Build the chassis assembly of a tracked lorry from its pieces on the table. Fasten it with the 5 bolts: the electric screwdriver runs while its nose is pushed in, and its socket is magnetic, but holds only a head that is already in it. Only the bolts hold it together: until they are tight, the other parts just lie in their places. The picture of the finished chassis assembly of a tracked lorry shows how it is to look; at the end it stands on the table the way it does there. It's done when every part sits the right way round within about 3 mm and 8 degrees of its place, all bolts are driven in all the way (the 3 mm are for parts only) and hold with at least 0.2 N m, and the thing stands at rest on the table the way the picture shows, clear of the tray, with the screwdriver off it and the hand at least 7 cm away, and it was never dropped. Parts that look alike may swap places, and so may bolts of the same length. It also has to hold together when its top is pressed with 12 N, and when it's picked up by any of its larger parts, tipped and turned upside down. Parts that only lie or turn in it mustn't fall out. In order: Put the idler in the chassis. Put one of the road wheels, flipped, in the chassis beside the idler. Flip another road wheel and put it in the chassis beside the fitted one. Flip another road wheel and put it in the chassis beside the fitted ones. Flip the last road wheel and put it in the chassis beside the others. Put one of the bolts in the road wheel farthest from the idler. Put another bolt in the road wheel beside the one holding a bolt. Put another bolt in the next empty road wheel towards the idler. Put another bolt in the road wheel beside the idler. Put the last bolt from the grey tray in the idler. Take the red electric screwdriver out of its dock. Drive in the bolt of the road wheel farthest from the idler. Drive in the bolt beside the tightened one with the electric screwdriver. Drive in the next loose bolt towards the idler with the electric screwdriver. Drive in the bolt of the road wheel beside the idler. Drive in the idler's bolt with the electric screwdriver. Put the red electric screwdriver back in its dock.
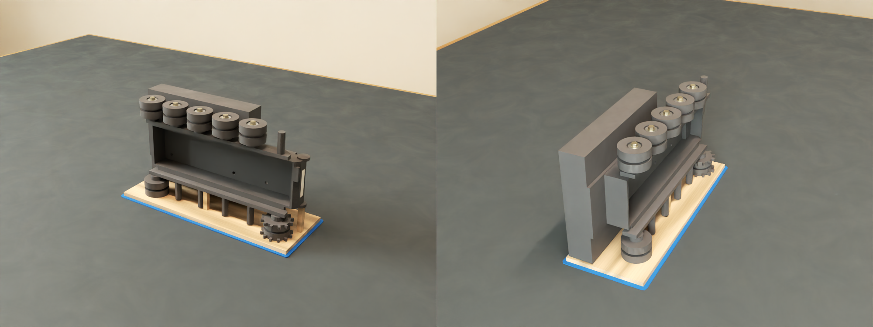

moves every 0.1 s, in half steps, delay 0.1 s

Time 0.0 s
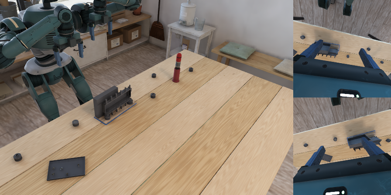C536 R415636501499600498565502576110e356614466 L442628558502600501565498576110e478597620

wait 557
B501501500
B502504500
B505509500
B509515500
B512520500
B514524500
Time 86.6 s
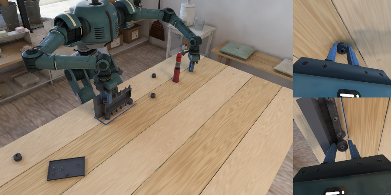C536 R455682485499600501578501438036e380627483 L585710622500600502492498600029e538632677

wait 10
R500488500 L502486500
R502470502 L502466498
R511444511506506496500 L508436494500506496500
R524426525515512487514 L513414491500512492500
R539434540529518478500 L527414480497532482500
R551454553540524471500 L540436467496554472500
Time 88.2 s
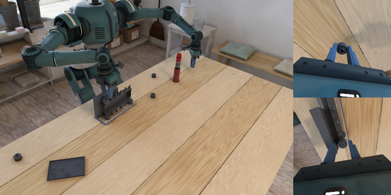C536 R458669488505600508575501434045e380624483 L587696620505600501499499600029e538627679

R560470558548528469500 L549462457500568462500e502486496
R562470558552530471500 L551480451501572458500
R562468556554528473500 L547482447503574458500
R561470554557526474500 L543480443507574457500
R560466556557524474500 L538474440509574455500
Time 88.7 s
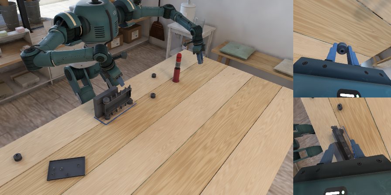C536 R471662502533585541560515421050e379626483 L598688609533594491551490585029e539626678

R556460559559522476500 L534472438511572453500
R554456561559518478500 L528468436513570453500
R554458557561516480500 L522466435515570451500e505494490
R555460555563514482500e520538501 L516464433517568449500
R555460553563512484500 L508460433519566449500
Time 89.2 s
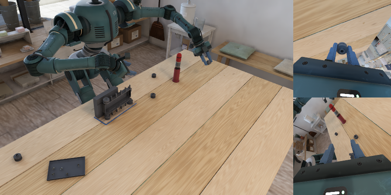C536 R488651519558541570551549429050e382636484 L606679591559574468581449530029e540626674

R557460553559508484500 L500456430521566449500e505492490
R555464555555504487500 L494452428523564447500
R547476547541502489500 L486454429523562443500
R536486538520502495500 L478458431523562443500
R521494523506500498500 L470458436522560441500
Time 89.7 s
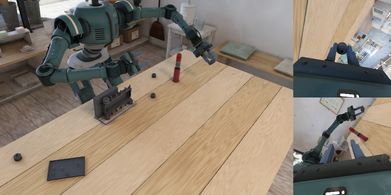C536 R501643532564502577554570454050e391647486 L605669574564554446552417480029e541625672

L462458436522558441500
R500500502 L452462437520558439500
L444462435516558439500
L432464436512558441500
L422462437509560443500
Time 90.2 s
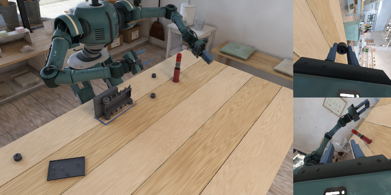C536 R503642535564499577555571456050e394649486 L592658556550532420476416452029e542624669

L412462441505560446500
L406464444501558446500
L401466452495556446500
L395466462491556446500
L394464472487556445500
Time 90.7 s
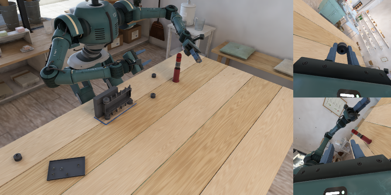C536 R503642535564499577555571456050e394649486 L568649542514516402420444479029e542627667

L394466478485554445500
L395474486480550443500
L393480493476548439500
L396486500474546437500
L400488506472544436500e497526484
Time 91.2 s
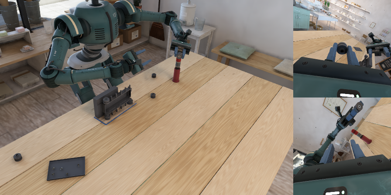C536 R503642535564499577555571456050e394649486 L541641537473503404404495527029e542637664

L407494512468542436500
L407500516466542436500
L411508520462540438500
L415508519460536442500
L430508506469526460500e499518476
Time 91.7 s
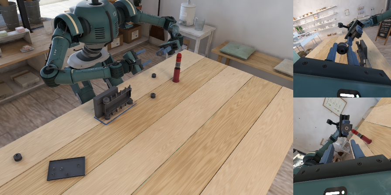C536 R503642535564499577555571456050e394648486 L517641541441502420435557550029e541645660

L449504485485514481500
L473500480496504494500
L489500491
R500500500
hold
